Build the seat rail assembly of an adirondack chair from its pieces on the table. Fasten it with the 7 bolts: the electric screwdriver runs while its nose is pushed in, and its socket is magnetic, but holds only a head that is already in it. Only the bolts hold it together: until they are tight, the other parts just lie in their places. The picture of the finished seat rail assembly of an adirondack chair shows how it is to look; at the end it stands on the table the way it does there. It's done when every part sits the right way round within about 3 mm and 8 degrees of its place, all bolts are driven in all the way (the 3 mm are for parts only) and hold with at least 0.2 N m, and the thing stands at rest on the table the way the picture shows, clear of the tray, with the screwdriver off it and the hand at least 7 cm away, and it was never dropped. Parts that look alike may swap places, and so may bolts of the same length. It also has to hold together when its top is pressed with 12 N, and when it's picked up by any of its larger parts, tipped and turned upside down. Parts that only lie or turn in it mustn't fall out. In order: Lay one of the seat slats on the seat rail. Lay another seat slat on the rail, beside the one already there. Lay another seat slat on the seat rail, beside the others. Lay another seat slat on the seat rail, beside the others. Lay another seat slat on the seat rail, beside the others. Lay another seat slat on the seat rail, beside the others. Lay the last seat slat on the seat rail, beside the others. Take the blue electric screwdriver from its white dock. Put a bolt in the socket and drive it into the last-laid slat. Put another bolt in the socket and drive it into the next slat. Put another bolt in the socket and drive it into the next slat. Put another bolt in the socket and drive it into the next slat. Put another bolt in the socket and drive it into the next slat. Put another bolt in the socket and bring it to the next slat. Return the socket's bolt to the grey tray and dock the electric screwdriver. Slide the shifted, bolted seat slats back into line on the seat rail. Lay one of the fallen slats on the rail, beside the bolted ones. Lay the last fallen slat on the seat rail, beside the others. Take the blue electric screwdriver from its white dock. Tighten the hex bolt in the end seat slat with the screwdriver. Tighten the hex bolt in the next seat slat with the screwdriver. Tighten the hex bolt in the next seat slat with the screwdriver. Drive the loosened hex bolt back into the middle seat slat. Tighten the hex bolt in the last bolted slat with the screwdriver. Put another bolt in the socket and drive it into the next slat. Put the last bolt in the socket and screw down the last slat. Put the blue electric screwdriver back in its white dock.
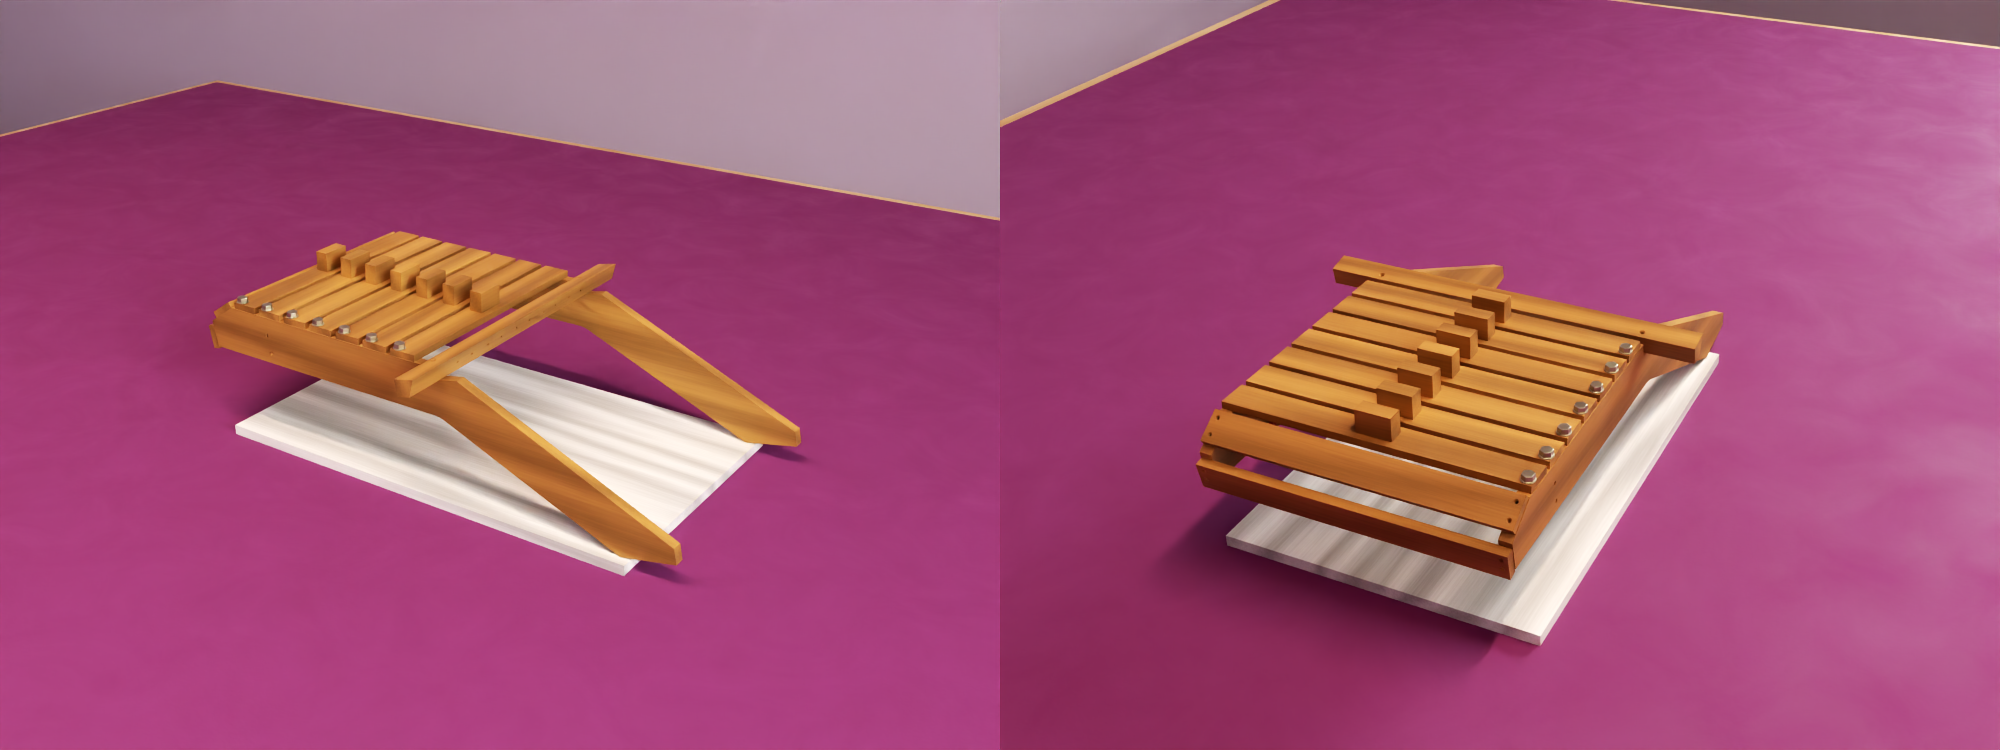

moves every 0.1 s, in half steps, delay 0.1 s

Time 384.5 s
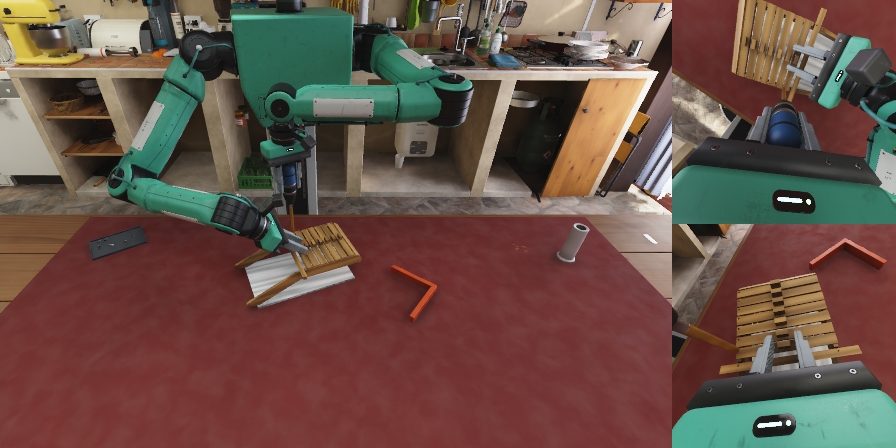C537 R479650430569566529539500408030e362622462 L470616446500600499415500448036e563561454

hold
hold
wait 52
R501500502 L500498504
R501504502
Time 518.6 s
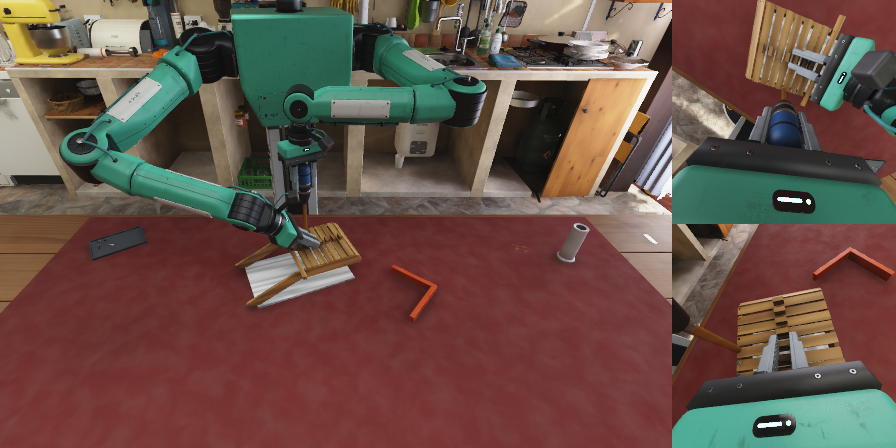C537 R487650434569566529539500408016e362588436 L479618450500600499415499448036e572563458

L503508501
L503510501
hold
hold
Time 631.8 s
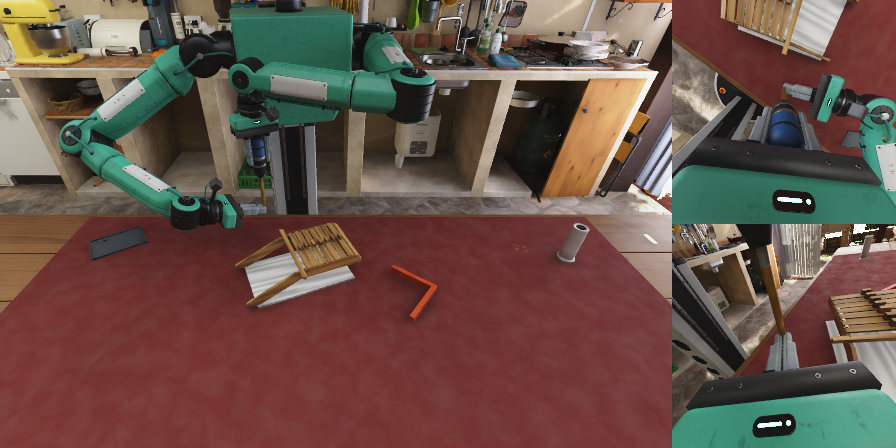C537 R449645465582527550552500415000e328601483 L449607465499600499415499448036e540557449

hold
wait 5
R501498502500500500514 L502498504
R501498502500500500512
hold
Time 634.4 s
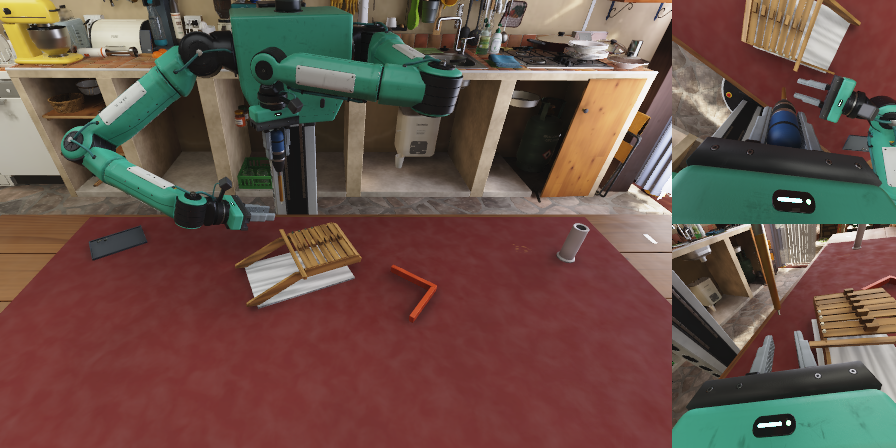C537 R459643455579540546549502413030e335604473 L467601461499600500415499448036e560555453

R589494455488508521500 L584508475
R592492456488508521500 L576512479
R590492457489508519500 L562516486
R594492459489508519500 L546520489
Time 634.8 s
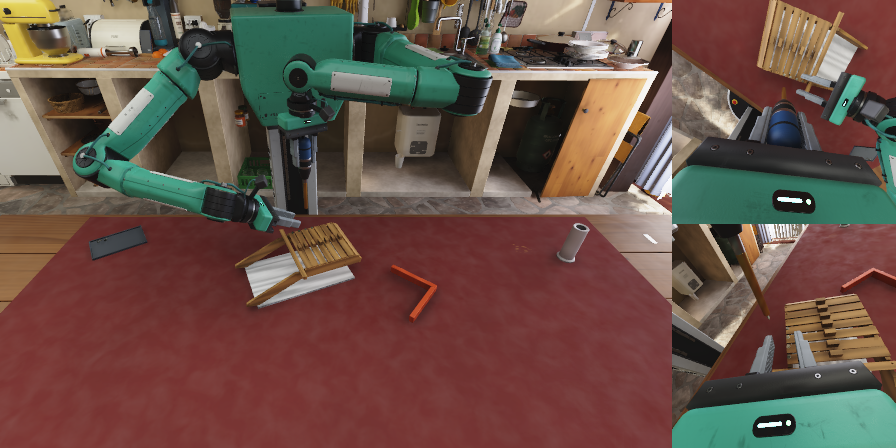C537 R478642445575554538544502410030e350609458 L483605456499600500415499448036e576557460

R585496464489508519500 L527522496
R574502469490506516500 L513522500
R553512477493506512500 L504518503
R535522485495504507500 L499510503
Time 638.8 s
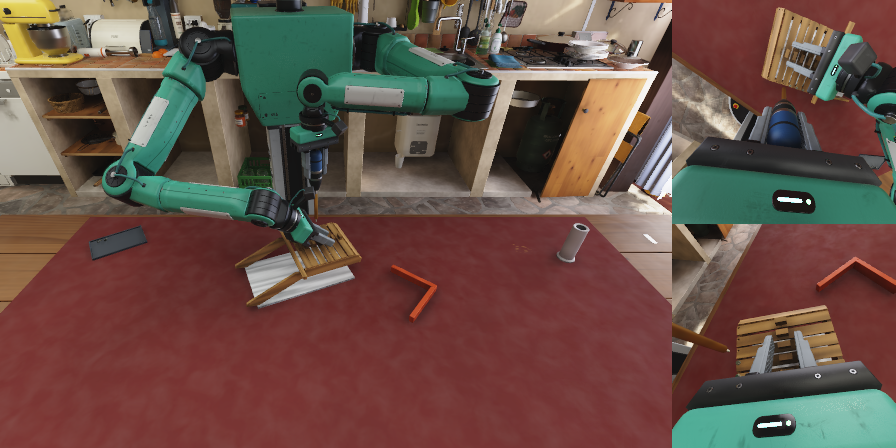C537 R496650437569567529539500408030e369613448 L487611455499600499415499448036e579560462

hold
hold
hold
hold
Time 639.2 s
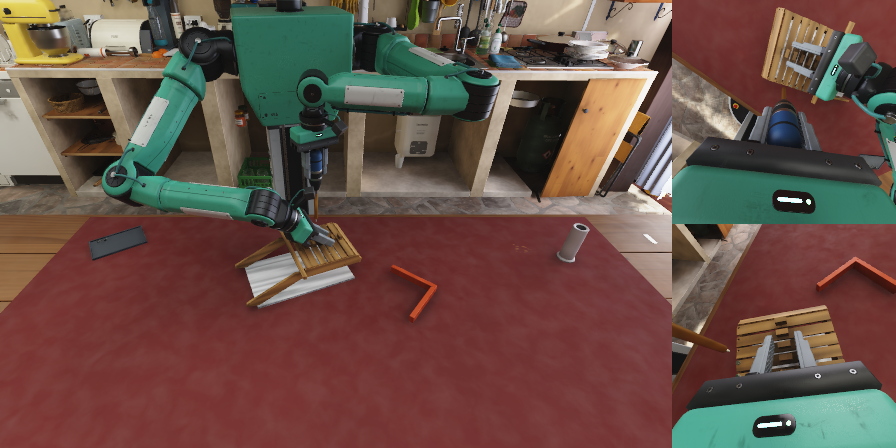C537 R496650437569567529539500408030e369613448 L487611455499600499415499448036e579560462

hold
hold
hold
hold
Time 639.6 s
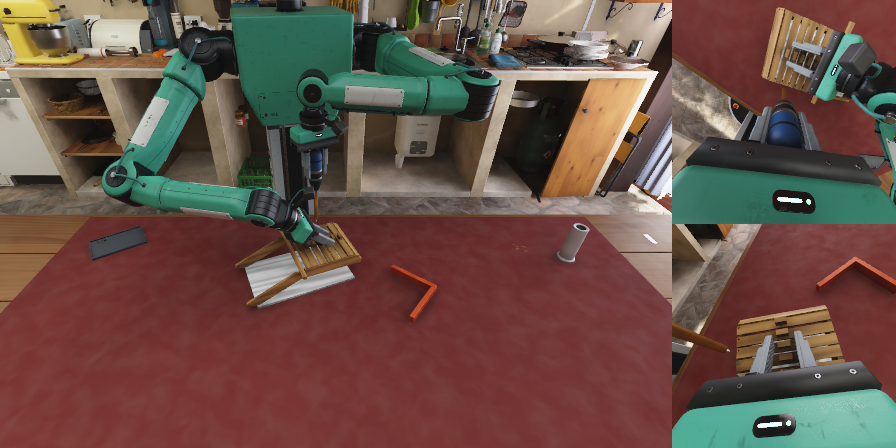C537 R496650437569567529539500408030e369613448 L487611455499600499415499448036e579560462

hold
hold
hold
hold
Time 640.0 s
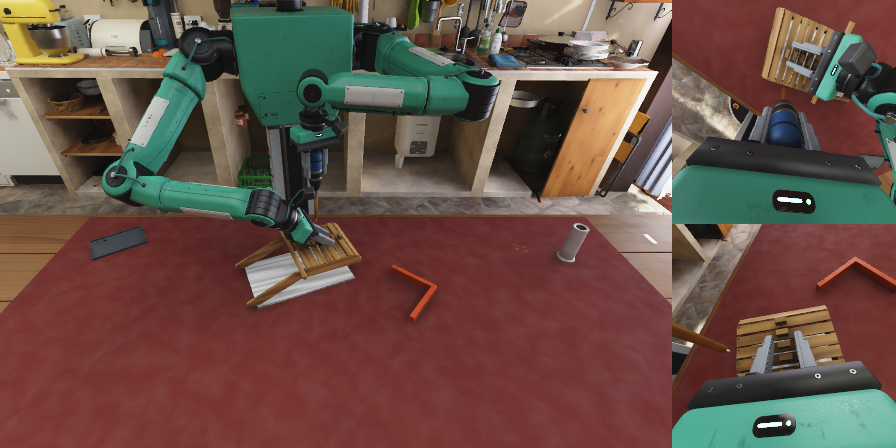C537 R496650437569567529539500408030e369613448 L487611455499600499415499448036e579560462

hold
hold
hold
hold
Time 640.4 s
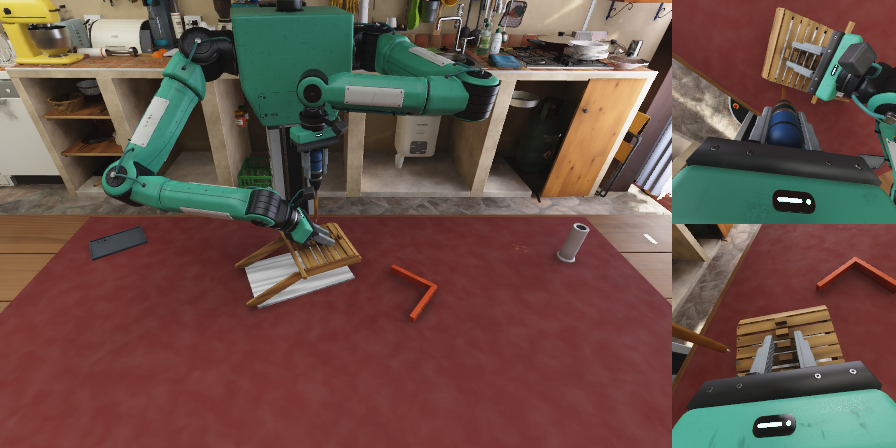C537 R496650437569567529539500408030e369613448 L487611455499600499415499448036e579560462

hold
hold
hold
hold
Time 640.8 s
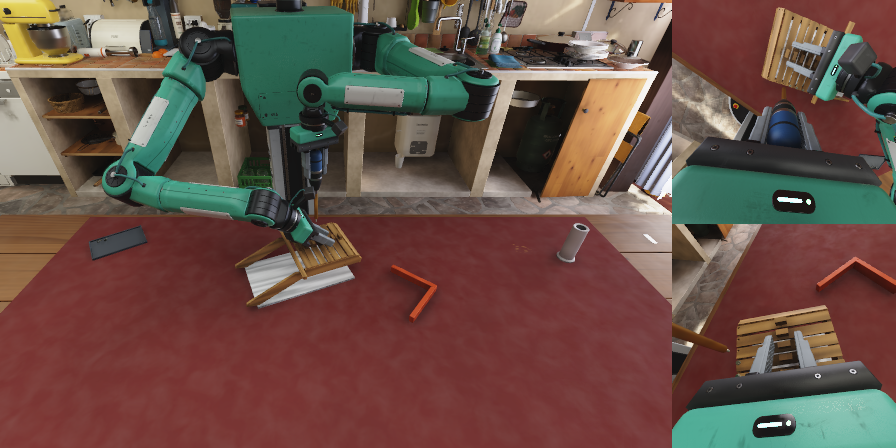C537 R496650437569567529539500408030e369613448 L487611455499600499415499448036e579560462

hold
hold
hold
hold
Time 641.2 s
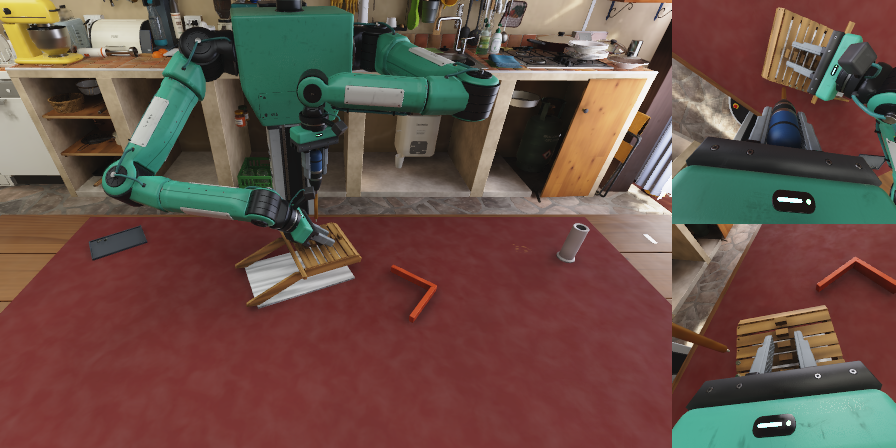C537 R496650437569567529539500408030e369613448 L487611455499600499415499448036e579560462

hold
hold
hold
hold
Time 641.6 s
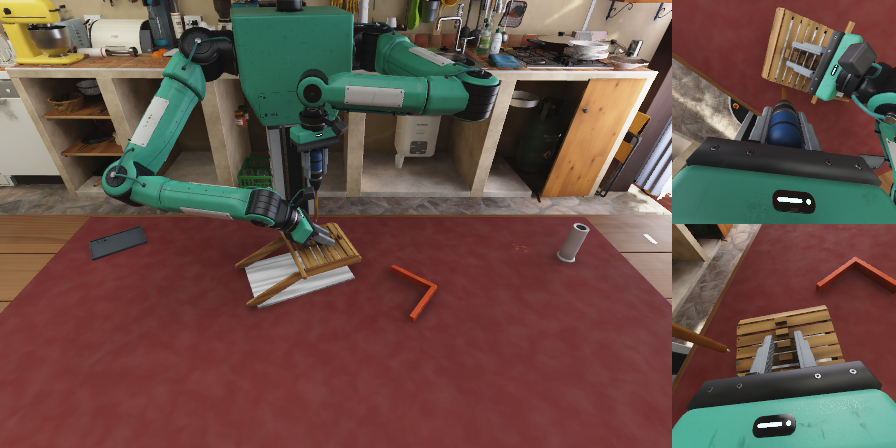C537 R496650437569567529539500408030e369613448 L487611455499600499415499448036e579560462

hold
hold
hold
hold
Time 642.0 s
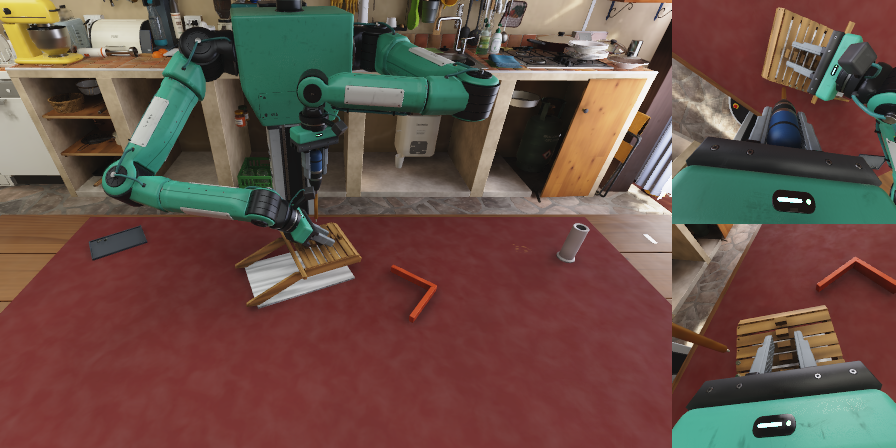C537 R496650437569567529539500408030e369613448 L487611455499600499415499448036e579560462

hold
hold
hold
hold
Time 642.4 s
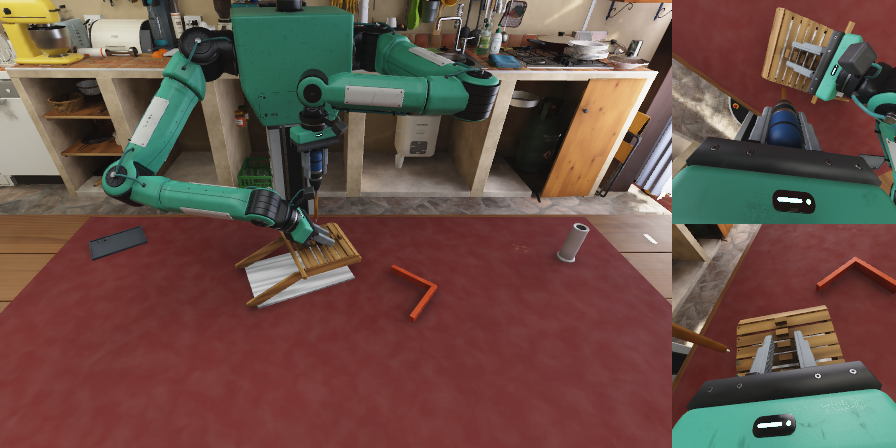C537 R496650437569567529539500408030e369613448 L487611455499600499415499448036e579560462

hold
L503498501
L504502498
L505504497
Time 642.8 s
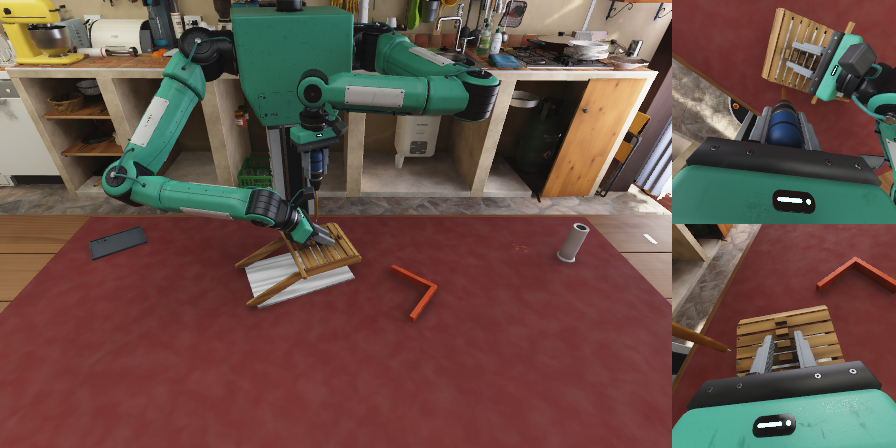C537 R496650437569567529539500408030e369613448 L487611455499600499415499448036e580561462

L507504497
L505504497
L504506500
L503506501
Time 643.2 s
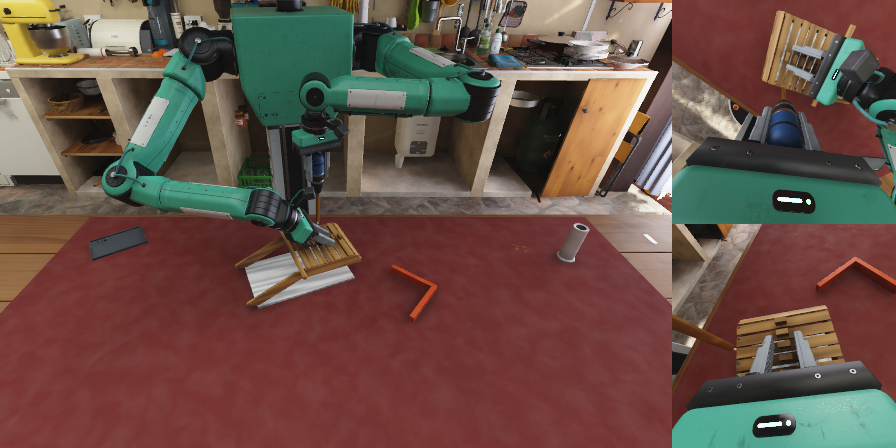C537 R496650437569567529539500408030e369613448 L488613454500600499415499448036e581562463

L501506502
hold
L499500503
L499500503
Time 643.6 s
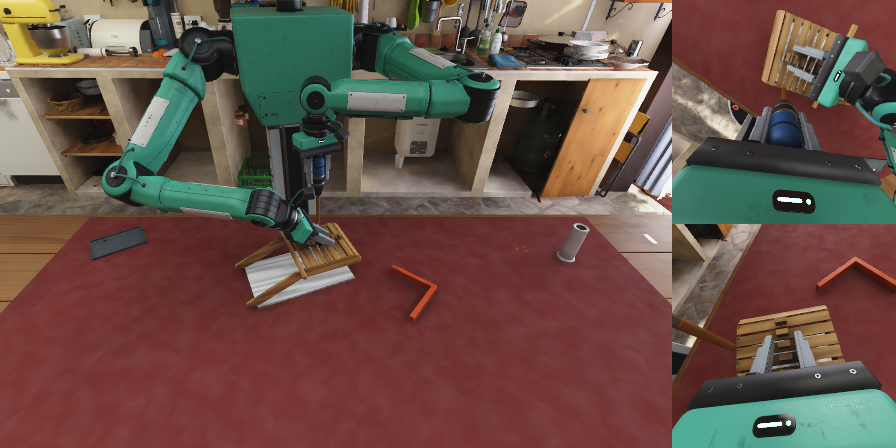C537 R496650437569567529539500408030e369613448 L488614454500600499415499448036e581562463

hold
L501500502
L501500502
L501502502
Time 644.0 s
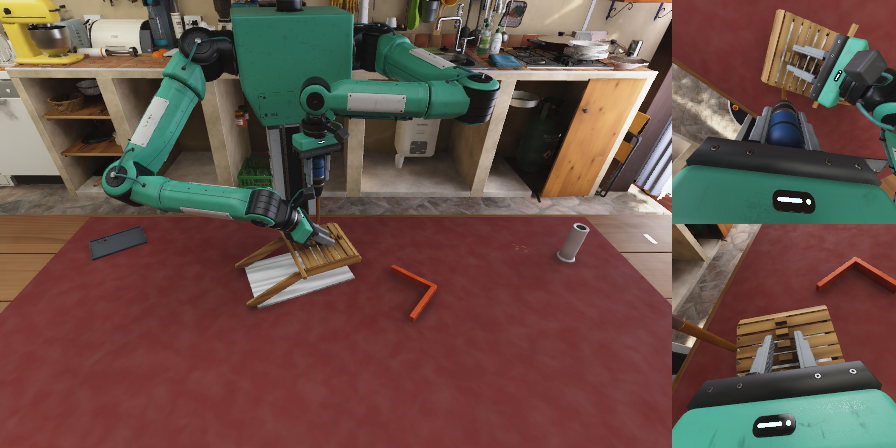C537 R496650437569567529539500408030e369613448 L488615454499600499415499448036e581563463

L503502501
L501502502
L501502502
L499502503
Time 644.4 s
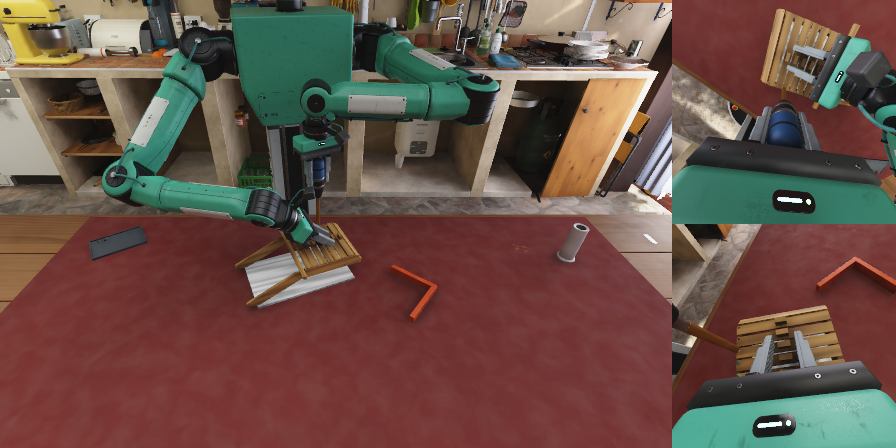C537 R496650437569567529539500408030e369613448 L488616454499600499415499448036e581563463

R501498502500500500500 L501496502
hold
hold
hold
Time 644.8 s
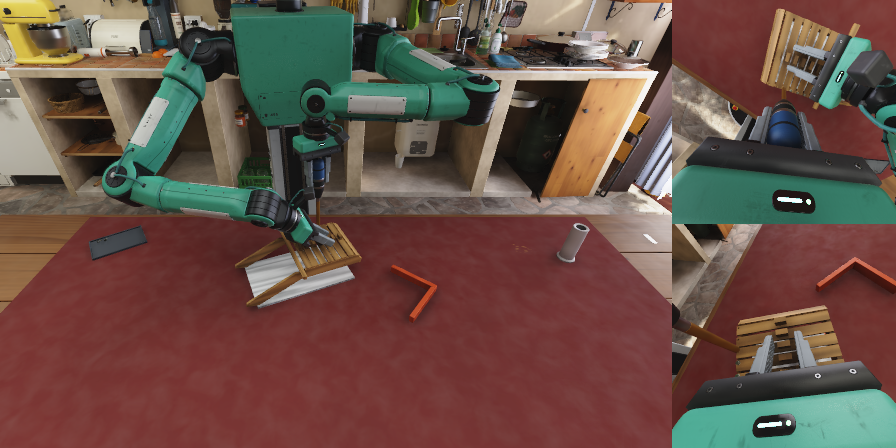C537 R496650437569566529539500408030e369613448 L488616454499600500415499448036e581563463

hold
hold
hold
hold
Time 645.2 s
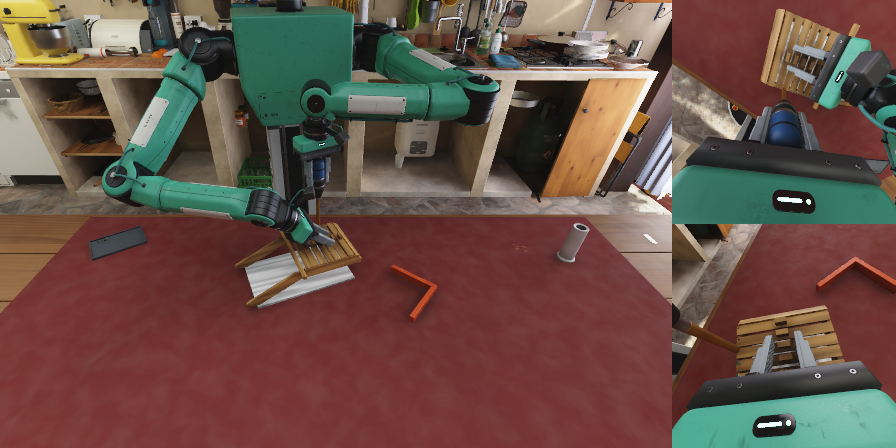C537 R496650437569566529539500408030e369613448 L488616454499600499415499448036e581563463

hold
hold
hold
hold
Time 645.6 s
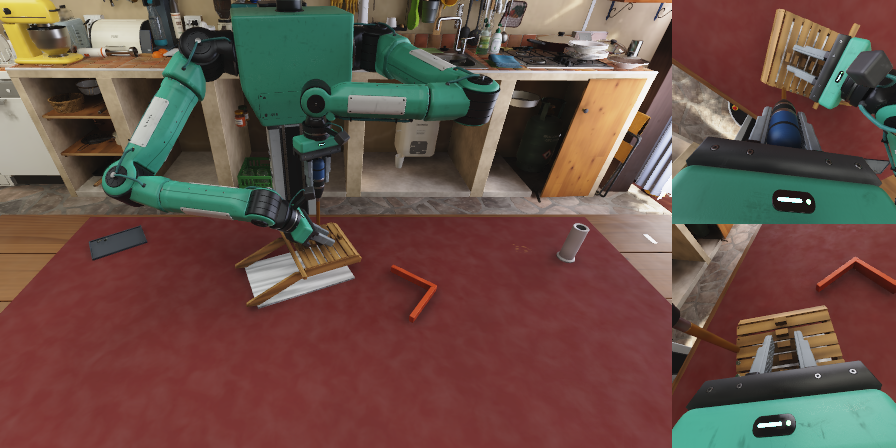C537 R496650437569566529539500408030e369613448 L488616454499600499415499448036e581563463

hold
hold
hold
hold
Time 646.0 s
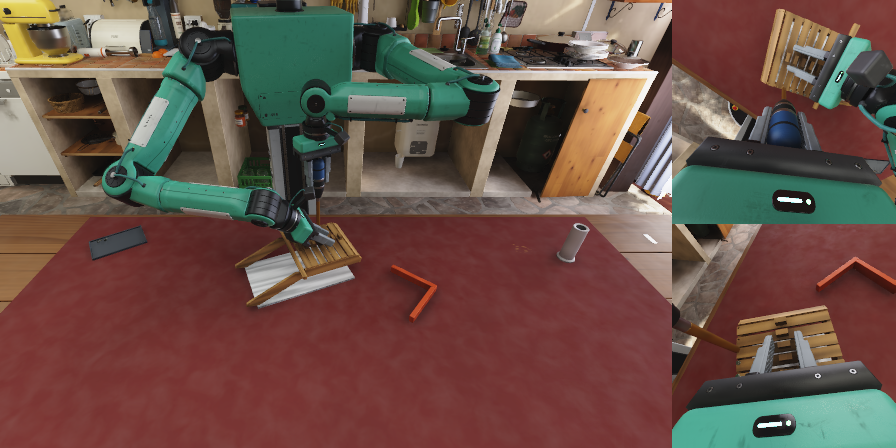C537 R496650437569566529539500408030e369613448 L488616454499600499415499448036e581563463

hold
hold
hold
hold
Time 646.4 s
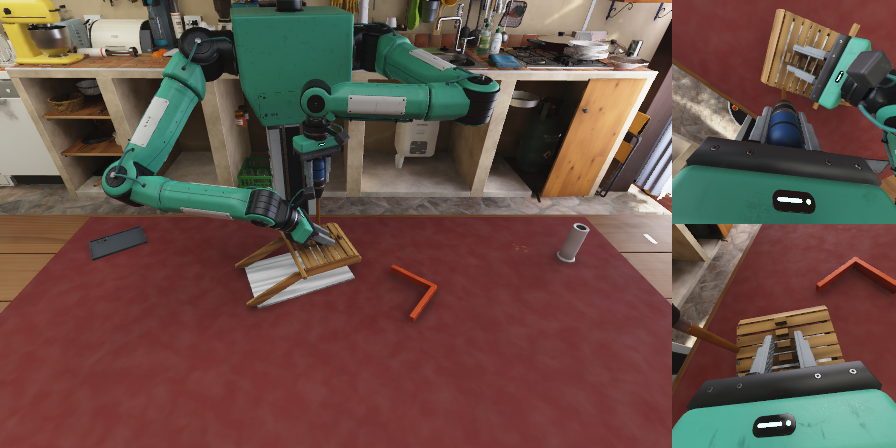C537 R496650437569566529539500408030e369613448 L488616454499600499415499448036e581563463

hold
hold
hold
hold
